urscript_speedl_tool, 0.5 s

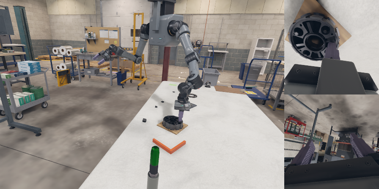R -436 227 1540, -72 58 -38, 64 35 -69, 94. L 270 491 907, 0 100 0, 98 0 -20, 0. Base. Camera 549, 1 34 94, 100 -4 0

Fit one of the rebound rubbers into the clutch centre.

speedl(in_tool([0.000, 0.000, 0.000, 0.00, 0.00, 0.00]), a=5) # right
rq_move(0) # right
speedl(in_tool([-0.003, 0.000, -0.089, 0.01, 0.01, 0.00]), a=5) # left
rq_move(115) # left
set_base([0.000, 0.000, 0.000])
